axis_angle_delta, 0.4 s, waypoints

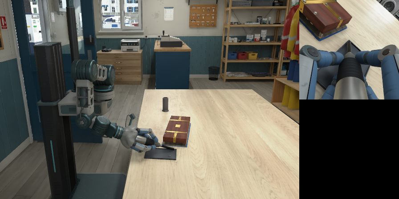R 433 -391 806, 89 13 -43, 6 -98 -17, 23, tips 0 -26 155, 28 0 156, 0 16 156, -15 0 156. Base. Camera 432 -1495 1374, -1 95 -30, 100 1 -1

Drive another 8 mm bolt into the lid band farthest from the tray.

position: 0.1 0.3 -0.1; rotation: 0.90 0.20 -0.39 17.1; gripper: 0.8; thumb: -0.1 2.6 -1.4; index: -4.1 -0.8 -2.8; middle: -0.5 -3.0 -2.1; ring: 3.6 -1.0 -2.8
